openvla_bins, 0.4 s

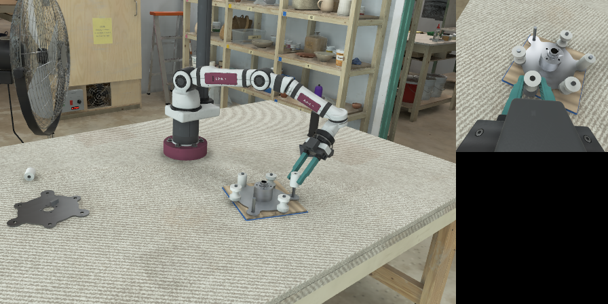R 213 83 1392, -59 79 -17, -63 -32 70, 29. Camera 1419, 6 -93 -37

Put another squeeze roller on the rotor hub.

128 136 131 128 128 128 65
